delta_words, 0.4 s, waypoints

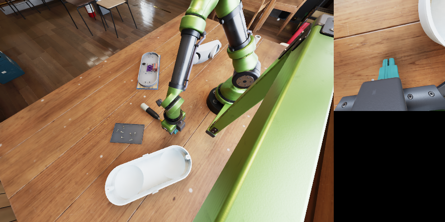R 35 503 167, 9 99 -7, -65 0 -76, 2. Camera 527, 0 88 47, 100 0 0

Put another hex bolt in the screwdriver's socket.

R left 4 away 3 tipnear 4 tipright 5 close 2
